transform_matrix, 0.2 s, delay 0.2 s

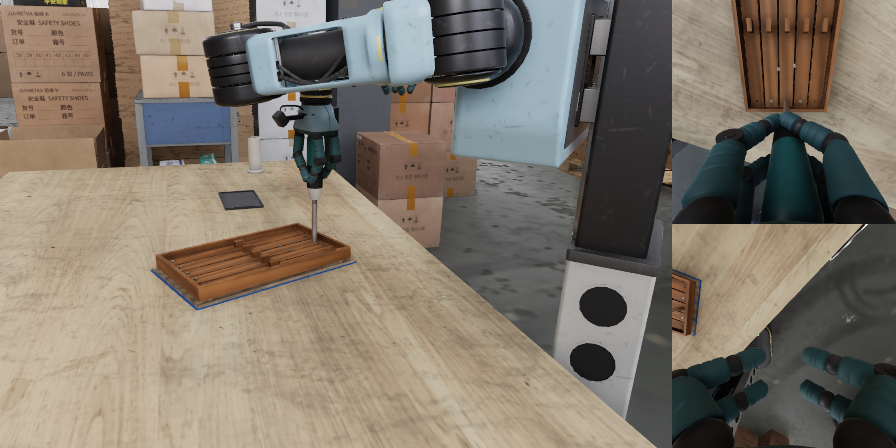R 394 -341 278, 0 0 -100, 1 -100 0, 30, tips 19 -23 109, 19 23 109, -19 23 109, -19 -23 109. L 417 -29 158, -1 -1 -100, 93 -37 0, 0, tips 22 3 128, 19 -8 131, -19 0 128, -19 10 132. Base. Camera -132 851 411, 47 -82 -32, -86 -50 2
right matrix: 1.000 0.005 0.000 0.394 0.005 -1.000 -0.002 -0.341 0.000 0.002 -1.000 0.278; gripper: 0.030; thumb: 0.019 -0.023 0.109; index: 0.019 0.023 0.109; middle: -0.019 0.023 0.109; ring: -0.019 -0.023 0.109
left matrix: 0.367 0.930 -0.009 0.417 0.930 -0.367 -0.012 -0.029 -0.015 -0.004 -1.000 0.158; gripper: 0.000; thumb: 0.022 0.003 0.128; index: 0.019 -0.008 0.131; middle: -0.019 0.000 0.128; ring: -0.019 0.010 0.132
base: 0.000 0.000 0.000

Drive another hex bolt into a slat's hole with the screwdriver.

right matrix: 1.000 0.005 -0.001 0.395 0.005 -1.000 -0.001 -0.341 -0.001 0.001 -1.000 0.278
left matrix: 0.367 0.930 -0.010 0.418 0.930 -0.367 -0.012 -0.029 -0.015 -0.005 -1.000 0.164; thumb: 0.019 -0.002 0.126; index: 0.019 0.011 0.122; middle: -0.019 0.010 0.122; ring: -0.019 -0.012 0.121
